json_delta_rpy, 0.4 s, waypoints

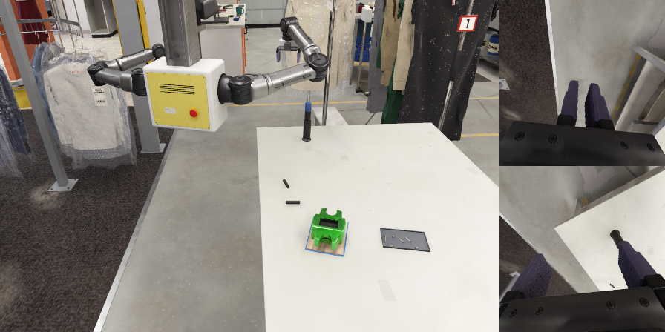R 518 -342 365, 0 0 -100, 0 -100 0, 94. L 395 339 237, 1 1 -100, 17 -98 -1, 14. Base. Camera -1429 -719 878, 82 26 -50, 28 -96 -3

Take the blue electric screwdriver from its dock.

{"right": {"position": {"x": 0.2, "y": -0.3, "z": 0.2}}, "left": {"position": {"x": 0.1, "y": -0.3, "z": 0.0}, "rotation": {"roll": 0.0, "pitch": -0.1, "yaw": 0.0}}, "base": {"forward": -0.9, "left": 5.0, "turn_left": -1.7}}
